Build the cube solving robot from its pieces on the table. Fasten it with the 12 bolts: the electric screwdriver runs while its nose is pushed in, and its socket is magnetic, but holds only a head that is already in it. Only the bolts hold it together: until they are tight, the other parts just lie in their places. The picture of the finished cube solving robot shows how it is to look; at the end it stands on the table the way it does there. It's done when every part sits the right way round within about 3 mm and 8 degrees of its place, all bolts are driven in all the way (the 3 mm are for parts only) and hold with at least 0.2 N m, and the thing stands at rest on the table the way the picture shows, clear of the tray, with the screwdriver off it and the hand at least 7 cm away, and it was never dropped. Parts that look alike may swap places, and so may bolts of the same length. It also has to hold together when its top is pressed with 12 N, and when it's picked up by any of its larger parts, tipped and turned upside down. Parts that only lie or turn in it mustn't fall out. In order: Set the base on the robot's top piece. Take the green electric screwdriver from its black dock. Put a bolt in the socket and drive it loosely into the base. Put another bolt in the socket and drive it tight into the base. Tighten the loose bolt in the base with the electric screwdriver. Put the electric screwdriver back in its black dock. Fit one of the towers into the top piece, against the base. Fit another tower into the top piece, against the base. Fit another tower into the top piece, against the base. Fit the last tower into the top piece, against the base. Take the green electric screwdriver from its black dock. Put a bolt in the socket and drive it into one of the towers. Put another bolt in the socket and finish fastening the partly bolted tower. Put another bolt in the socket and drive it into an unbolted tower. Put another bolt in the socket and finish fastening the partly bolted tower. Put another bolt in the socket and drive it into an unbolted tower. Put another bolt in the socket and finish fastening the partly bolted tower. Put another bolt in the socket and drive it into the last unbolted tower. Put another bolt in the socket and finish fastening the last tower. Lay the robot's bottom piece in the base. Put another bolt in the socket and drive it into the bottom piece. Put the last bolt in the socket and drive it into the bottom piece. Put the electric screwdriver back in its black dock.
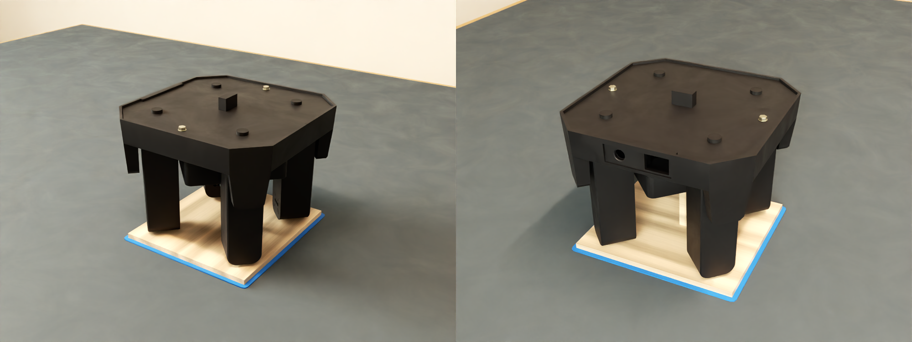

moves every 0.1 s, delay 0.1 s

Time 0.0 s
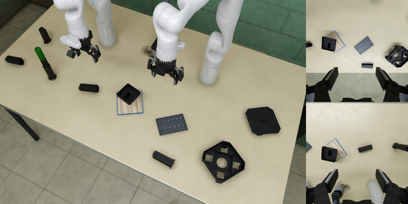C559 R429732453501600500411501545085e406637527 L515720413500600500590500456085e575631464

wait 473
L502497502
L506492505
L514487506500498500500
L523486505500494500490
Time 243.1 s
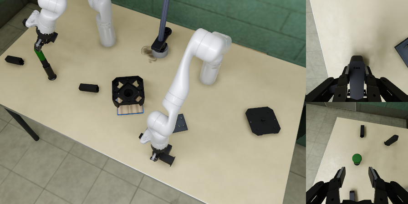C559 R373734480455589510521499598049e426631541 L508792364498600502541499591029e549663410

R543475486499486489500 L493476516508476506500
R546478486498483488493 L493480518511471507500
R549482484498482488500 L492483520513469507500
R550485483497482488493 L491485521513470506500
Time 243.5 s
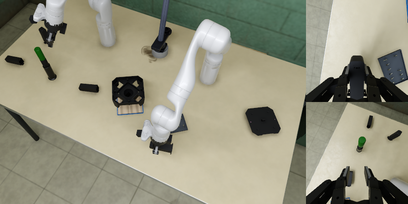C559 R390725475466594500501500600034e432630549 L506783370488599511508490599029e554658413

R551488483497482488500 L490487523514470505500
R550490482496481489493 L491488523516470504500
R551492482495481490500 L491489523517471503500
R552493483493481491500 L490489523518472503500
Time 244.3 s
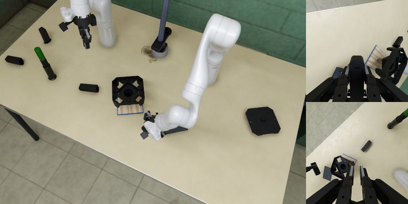C559 R435718459500597476450521584014e436630557 L497773391460585534435447555029e560655414

R551500481490482494500 L491491524522475498500
R551502481490484494500 L491491523523476498500
R549507481492487495500 L491491523524477497500
R546511481494491497500 L491492523526478496500
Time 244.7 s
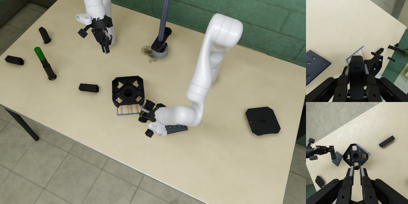C559 R457718451515593465433536565014e435630555 L492769401448573544421439508029e562655414

R539516482496495498500 L490492524526480495500
R532518483 L491491525527481495500
R522518486499499499500 L491490524527482495500e496505495
R515516489e492502479 L490489524528483494500
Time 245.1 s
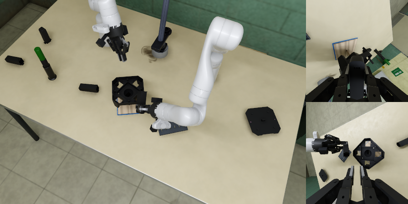C559 R473725444520591463430539559014e431631543 L488765411438559552421452461029e561657412

R507512493 L488487527527486494500
R502508496 L487486531524488494500
R501504498 L486485533517491495500
L486484532511494497500
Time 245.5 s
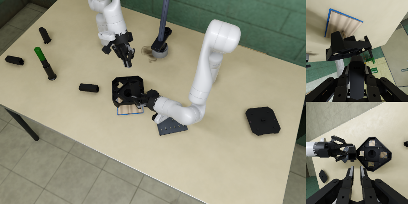C559 R475729441520590462430540559014e429631539 L483759423431544558430480432029e559657413

L490488524506497499500
L494492516
L497496508
hold
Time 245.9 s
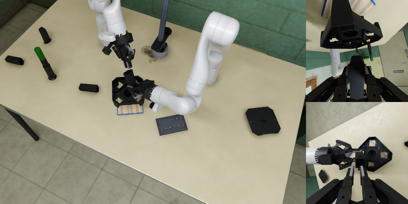C559 R475730441520590462430540559014e429631539 L479755433430540558432486428029e558654417

R500501500 L500500500
hold
hold
hold
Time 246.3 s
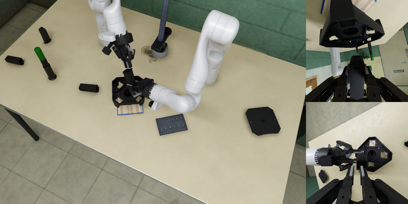C559 R475730441520590462430540559014e429631539 L479755433430541558432486428029e558654417

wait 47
R500501499
R501503498
R502506498500499500500
R502507498
R502508497500499500500
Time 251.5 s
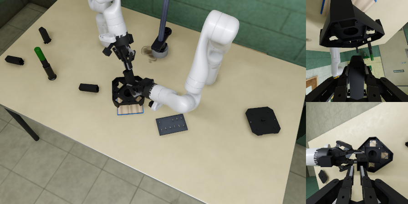C559 R476732440520590462429540558014e429631537 L479755433430541558432486428029e558654417

R501507496
R501506497
R501504499
R500503500
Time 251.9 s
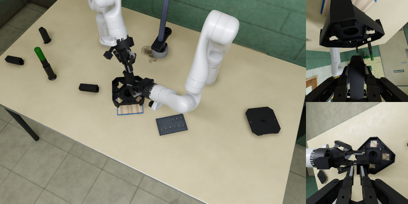C559 R477734439521590462429540558014e428632534 L479755433430541558432486428029e558654417

R500502499
hold
R500500500
R500499500500500500486
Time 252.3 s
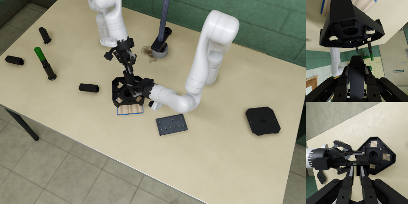C559 R477735439521590462429540558014e428632534 L479755433430541558432486428029e558654417

hold
R500500500
hold
hold
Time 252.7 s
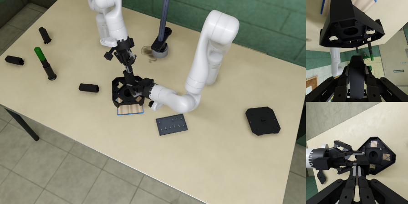C559 R477735439521590462429540558001e428632534 L479755433430541558432486428029e558654417

L500500500
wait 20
L500500500500500500525
hold
hold
hold
hold
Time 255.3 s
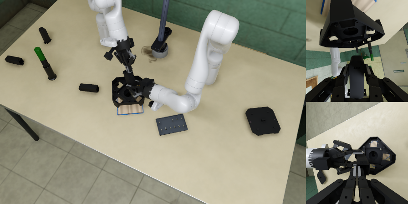C559 R476735439521590462429540558001e428632534 L479755433430541558432486428056e558654417

hold
L502499499
L504498497
L509495492
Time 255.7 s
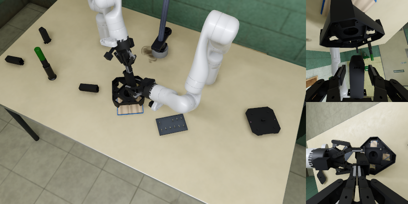C559 R476735439521590463429540558001e428632534 L479754433430541558432486428054e559653417

L515492487
L523490482498500499500
L532490478497501496500
R499500501 L540492475495501493500
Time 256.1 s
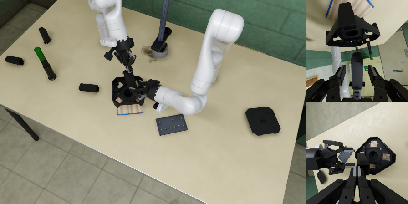C559 R476735439521590462429540558001e428632534 L487751427430543557432485428054e565650419

R497502502502500501500 L546497475492500490500
R493504504504500502500 L547500477491500489500
R489507506508500504500 L544503478492500490500
R487508508511500506500 L536504482494501492500
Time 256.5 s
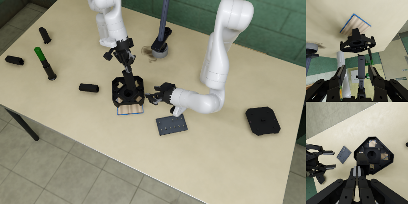C559 R474736440519592466428536559001e428632532 L507750416437558551430487429054e571645426

R485509511514500508500 L524502488496501495500
R483511512516500509500 L514501493498501497500
R483514511516500509500
R485517509514500508500
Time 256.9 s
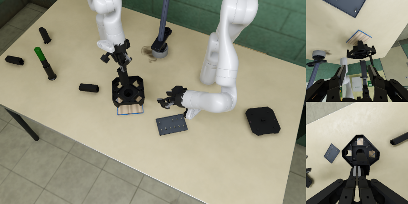C559 R468741445508599486425515564001e427636520 L516750412441564549429488430054e573644428

R488518507511500506500
R492517505507500504500
R495514503503500502500
R498511502
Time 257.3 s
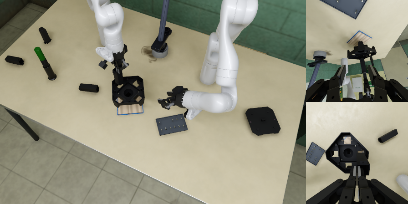C559 R463748448501600500424500565001e427639511 L516750412441565549429488431054e572644428

R499507501
R500503500
R500501499
R500501500
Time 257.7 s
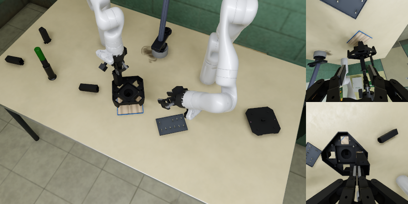C559 R463750448500600500424500565001e427639510 L516750412441565549429488431054e572644427

L501500500
hold
hold
hold
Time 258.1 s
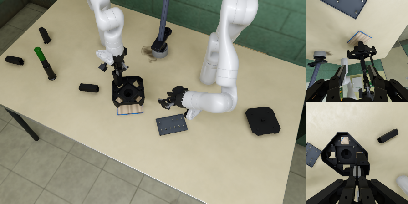C559 R463751448500600500424500565001e427639510 L516750412441565549429488431054e572644427

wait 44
R500501500
hold
R500502500
R500503500
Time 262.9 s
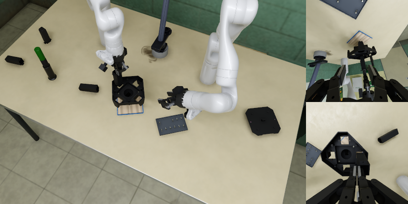C559 R463751448500600500424500565001e427639510 L516750412441565549429488431054e572644427

R499504500
R500504500
R500504500
R501503500
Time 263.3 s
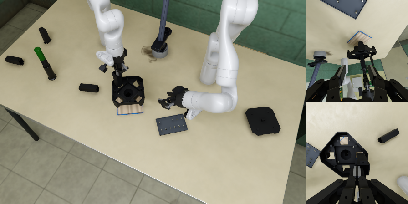C559 R463753448500600500424500565001e427640509 L516750412441565549429488431054e572644427

hold
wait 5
R500501500
R500505501
R499510501
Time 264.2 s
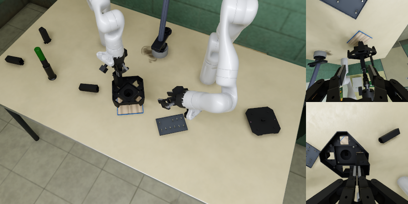C559 R463754448500600500424500565001e427640509 L516750412441565549429488431054e572644427

R500518500
R501524500
R501526500
R500525500500500500500
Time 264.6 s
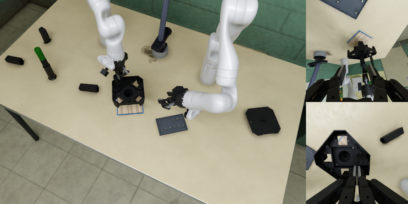C559 R463762448500600500424500565001e427642504 L516750412441565549429488431054e572644427

R500527500
R500526500
R501521499
R500516499
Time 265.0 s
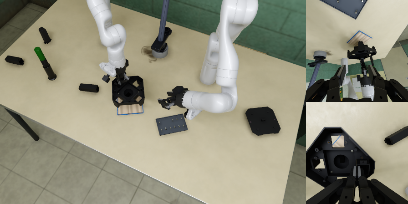C559 R463774448500600500424499565001e428646498 L516750412441565549429488431054e572644427

R500509499
R500504500
R500501500
hold
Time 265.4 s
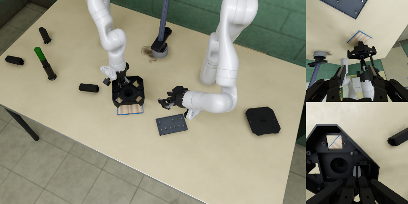C559 R463777447500600500424500565001e428647496 L516750412441565549429488431054e572644427

hold
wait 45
R500500500500500500514
R500500500500500500504
hold
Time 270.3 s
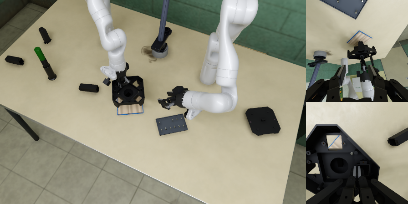C559 R463777448500600501424500565001e428647496 L516750412441565549429488431054e572644427

hold
R500499500
R500496500
R499491500
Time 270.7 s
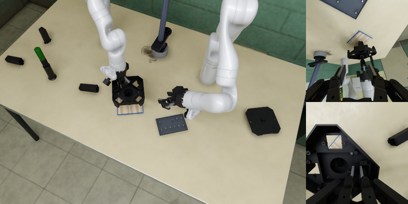C559 R463777448500600501424500565010e428646497 L516750412441565549429488431054e572644427

R497483500500501500500
R490478502500503500506
R480478505500508499500
R468483508500515498518
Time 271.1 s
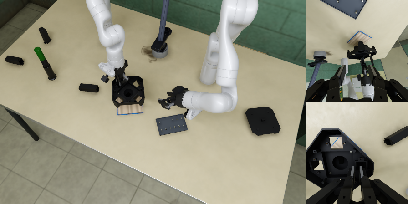C559 R460769448500600500427500568010e425643504 L516750412441564549429488431054e572644427

R459491510500522497500
R453500511500527497512
R450509512500530497500
R451514513501530497500
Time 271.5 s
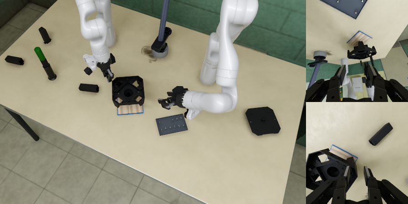C559 R442767453504600499454503589040e419639514 L516750412441564549429488431054e572644427

R452518514501530497500
R455520513501530497510
R457524513501528497500
R461528512501523497500
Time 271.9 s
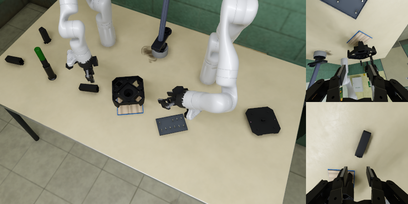C559 R421775458508600498498502600050e412640515 L516750412441564549429488431054e572644427

R468531510501517498500
R476529507501510499500
R486524504500504500500
R494516502
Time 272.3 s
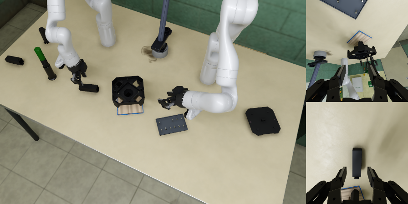C559 R409787462511599498520500598050e403645510 L516750412441565549429488431054e572644427

R499508501
R500503499
R501501500500500500500
hold
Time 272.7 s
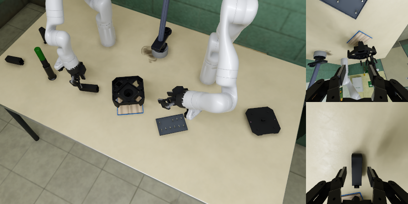C559 R408791463510599497520501598050e403646508 L516750412441565549429488431054e572644427

hold
hold
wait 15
R500502500
R500504499
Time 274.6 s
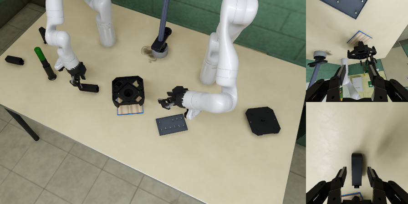C559 R408791463510599497520501598050e403646508 L516750412441565549429488431054e572644427

R501509500
R502513500500500500495
R502517501
R502518500
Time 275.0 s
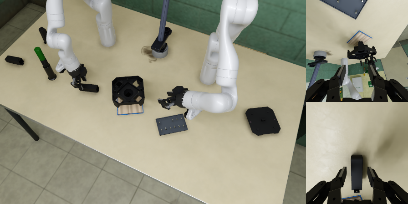C559 R409796463511599497520500598050e401649504 L516750412441565549429488431054e572644427

R501515500500500500505
R501511500
R501506500
R501504500
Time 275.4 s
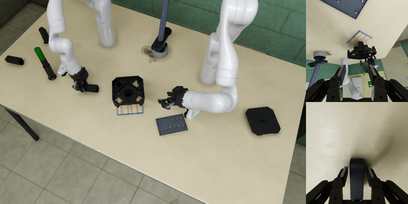C559 R409802463511599498520500598045e400652500 L516750412441565549429488431054e572644427

hold
hold
R500499500500500500460
R500500500500500500460
R500500500500500500460
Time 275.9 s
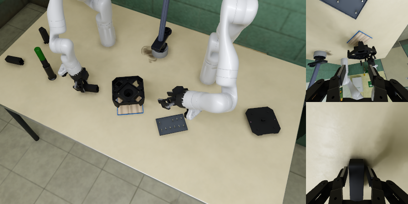C559 R409802462511599497520500598043e400652499 L516750412441565549429488431054e572644427

R500500500500500500460
R500500500500500500490
R500500500500500500490
R500500500500500500490
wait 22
R500499500 L499499500
R500495500 L498495501500499500500
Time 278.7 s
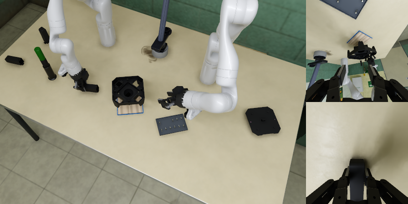C559 R409802462511599498520500598029e400652499 L516750412441565549429488431054e572644427

R501488500 L495489503500498498495
R502480499499501498500 L492482505500497496500
R506473498499501495500e499488523 L488477507500496494490
R510466496499501490500 L485476509500493492500
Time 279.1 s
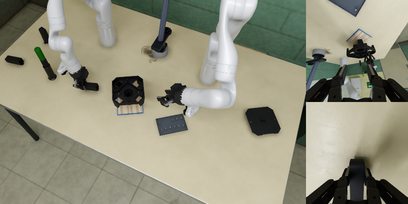C559 R410796462512599496521501598029e400648506 L513745413442567547431491428043e572640436

R517463495498501484500 L481477511500492490493
R524462493497501477500 L480480512500491490500
R532463490496501473500 L480482513500491490493
R538465488496502470500 L479484513500491491500
